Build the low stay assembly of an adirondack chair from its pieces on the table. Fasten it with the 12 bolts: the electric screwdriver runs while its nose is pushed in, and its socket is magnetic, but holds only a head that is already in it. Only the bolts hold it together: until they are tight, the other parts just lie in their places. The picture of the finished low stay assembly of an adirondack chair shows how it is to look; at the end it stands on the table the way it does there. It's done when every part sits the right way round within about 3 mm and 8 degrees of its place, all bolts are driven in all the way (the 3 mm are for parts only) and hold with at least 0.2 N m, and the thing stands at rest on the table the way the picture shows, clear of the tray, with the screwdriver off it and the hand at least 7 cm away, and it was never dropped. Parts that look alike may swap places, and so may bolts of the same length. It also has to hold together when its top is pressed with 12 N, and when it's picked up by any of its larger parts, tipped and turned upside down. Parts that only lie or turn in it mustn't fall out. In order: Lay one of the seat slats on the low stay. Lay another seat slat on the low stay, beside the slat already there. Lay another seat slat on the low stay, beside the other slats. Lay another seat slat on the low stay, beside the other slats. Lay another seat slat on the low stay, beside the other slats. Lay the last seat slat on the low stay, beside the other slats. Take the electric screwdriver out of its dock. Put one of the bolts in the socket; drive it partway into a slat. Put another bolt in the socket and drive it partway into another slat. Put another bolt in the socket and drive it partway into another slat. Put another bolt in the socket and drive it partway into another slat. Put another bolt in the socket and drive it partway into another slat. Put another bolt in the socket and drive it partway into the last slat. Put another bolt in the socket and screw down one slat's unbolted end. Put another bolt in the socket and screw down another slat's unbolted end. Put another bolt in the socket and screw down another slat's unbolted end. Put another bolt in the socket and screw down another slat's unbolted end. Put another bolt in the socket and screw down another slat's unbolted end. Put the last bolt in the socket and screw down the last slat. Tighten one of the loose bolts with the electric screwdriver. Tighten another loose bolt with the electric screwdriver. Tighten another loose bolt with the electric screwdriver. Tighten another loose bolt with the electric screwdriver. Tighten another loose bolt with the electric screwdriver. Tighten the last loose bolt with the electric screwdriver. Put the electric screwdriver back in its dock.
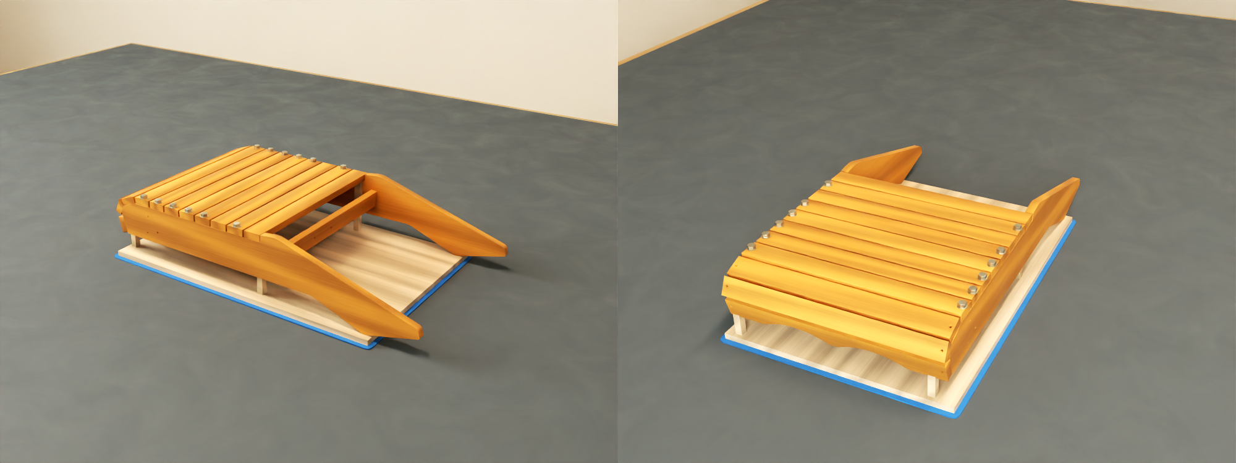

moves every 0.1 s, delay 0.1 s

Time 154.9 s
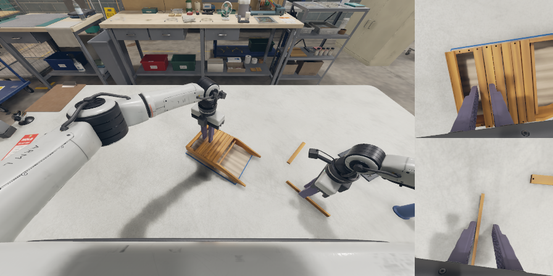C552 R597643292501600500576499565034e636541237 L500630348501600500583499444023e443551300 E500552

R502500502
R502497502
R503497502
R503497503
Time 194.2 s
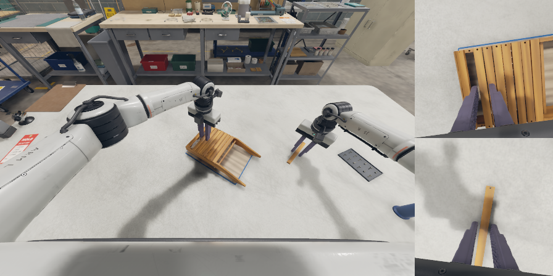C552 R610645340500600501431499572026e619561267 L497630351501600500583499444023e443553299 E500552

R500503500
R500502500
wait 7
R500501500
R500499500
R500498500500500500486
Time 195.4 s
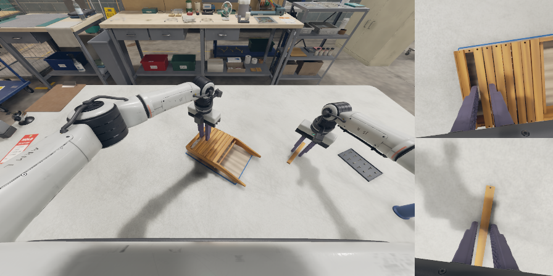C552 R610645340500600501431499572026e618561268 L497630351501600500583499444023e443553299 E500552

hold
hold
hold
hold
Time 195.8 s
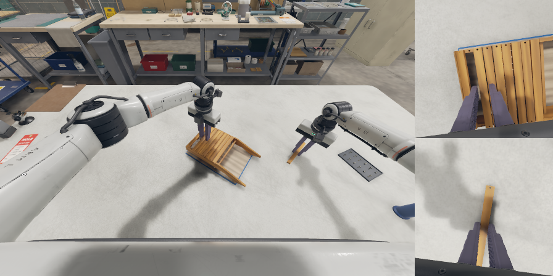C552 R610645340500600501431499572016e619561267 L497630351501600500583499444023e443553299 E500552

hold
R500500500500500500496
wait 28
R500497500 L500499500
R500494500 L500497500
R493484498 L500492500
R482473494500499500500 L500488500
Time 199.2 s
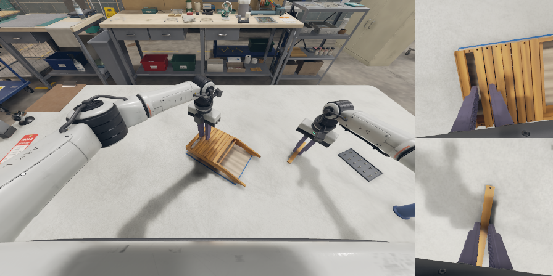C552 R610643339500600501431499572016e619561267 L497629351501600500583499444023e442552299 E500552

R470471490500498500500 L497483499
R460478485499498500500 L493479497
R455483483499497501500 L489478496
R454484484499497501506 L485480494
